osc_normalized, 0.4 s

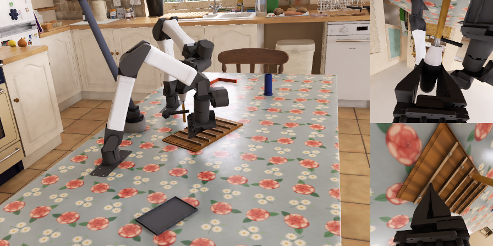R 292 -94 791, -17 33 -93, -43 82 37, 0. L 244 -29 955, -28 -95 -16, 96 -29 2, 36. Camera 767 -1321 1389, -34 86 -38, 94 34 -7

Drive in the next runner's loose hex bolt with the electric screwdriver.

[0.000, 0.000, 0.000, 0.000, 0.000, 0.000, 1.00, -0.003, 0.016, -0.061, 0.011, 0.024, 0.029, 0.30]
